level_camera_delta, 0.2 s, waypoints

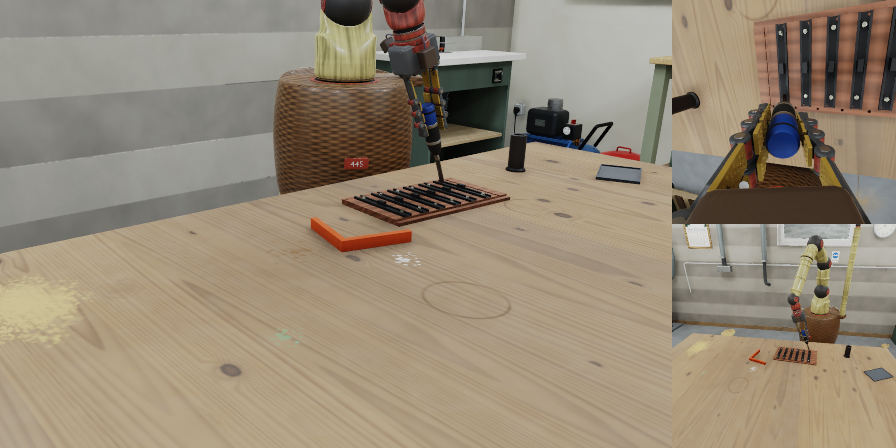R 199 240 1385, 28 94 19, -76 34 -56, 31. Base. Camera 389, 0 32 95, 100 -2 0

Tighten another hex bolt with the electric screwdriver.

R494498494503500498469 B500500500
